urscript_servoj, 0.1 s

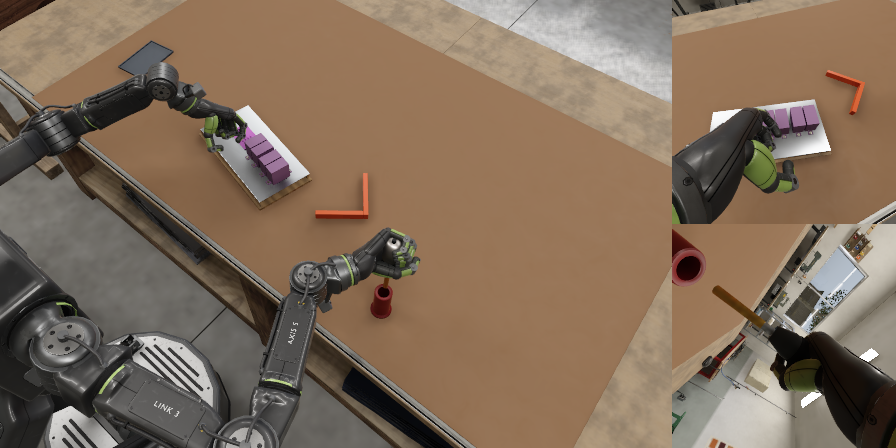R joints 75 80 -80 108 -3 -55 1, 561 -541 1004, 43 -90 -3, 90 43 -5, 0, tips 35 63 103, 20 36 70, 6 35 70, -9 32 65, -22 32 61. L joints 68 21 -51 78 64 -78 53, 590 31 886, -25 -48 -84, -96 6 25, 24, tips 17 -20 107, 16 -74 107, 7 -44 74, -10 -40 66, -21 -39 60. Torso joints 313. Base. Camera 98 -714 1863, 42 35 -84, 64 -77 0
servoj([1.3064, 1.3938, -1.3971, 1.8806, -0.0496, -0.9589, 0.0215]) # right
rq_move(255) # right
set_thumb([0.035, 0.063, 0.103]) # right
set_index([0.020, 0.036, 0.070]) # right
set_middle([0.006, 0.035, 0.070]) # right
set_ring([-0.009, 0.032, 0.065]) # right
set_little([-0.022, 0.032, 0.061]) # right
servoj([1.1781, 0.3705, -0.8896, 1.3536, 1.1094, -1.3692, 0.9239]) # left
rq_move(190) # left
set_thumb([0.017, -0.020, 0.107]) # left
set_index([0.016, -0.074, 0.107]) # left
set_middle([0.007, -0.044, 0.074]) # left
set_ring([-0.010, -0.040, 0.066]) # left
set_little([-0.021, -0.039, 0.060]) # left
set_torso([0.313])
set_base([0.000, 0.000, 0.0000])

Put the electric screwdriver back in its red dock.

servoj([1.2938, 1.3977, -1.4013, 1.8847, -0.0592, -0.9463, 0.0341]) # right
set_thumb([0.034, 0.065, 0.102]) # right
set_index([0.021, 0.043, 0.056]) # right
set_middle([0.005, 0.043, 0.058]) # right
set_ring([-0.010, 0.041, 0.055]) # right
set_little([-0.020, 0.041, 0.052]) # right
rq_move(189) # left
set_thumb([0.017, -0.019, 0.107]) # left
set_index([0.016, -0.074, 0.108]) # left
set_little([-0.021, -0.039, 0.059]) # left
set_base([0.000, 0.000, 0.0001])
